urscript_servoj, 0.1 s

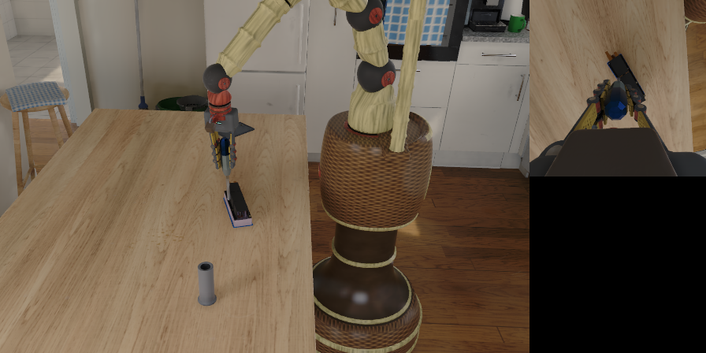R joints -33 20 24 91 -5 51 139, 514 288 176, -5 -11 -99, -97 23 2, 29. Torso joints 204. Base. Camera 330 1735 944, 4 -87 -49, -100 -5 1
servoj([-0.5694, 0.3522, 0.4147, 1.5880, -0.0842, 0.8824, 2.4259])
rq_move(200)
set_torso([0.204])
set_base([0.000, 0.000, 0.0000])

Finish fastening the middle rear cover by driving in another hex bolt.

servoj([-0.5744, 0.3563, 0.4141, 1.5846, -0.0888, 0.8876, 2.4324])
rq_move(227)
set_base([0.000, 0.000, -0.0002])
